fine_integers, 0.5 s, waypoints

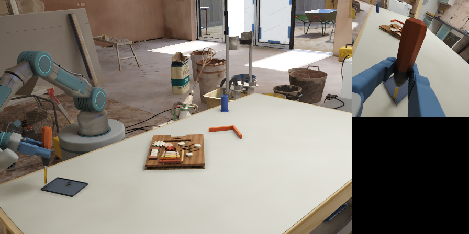R 413 -407 145, 43 79 -44, 89 -45 6, 33. Base. Camera 1688 -878 713, -71 62 -34, 67 74 -5
41296,-40669,14504,-19407,-12438,-12582,3331,0,0,0

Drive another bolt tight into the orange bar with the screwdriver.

40054,-33800,12265,-19405,-18720,-7195,1955,0,-2,0
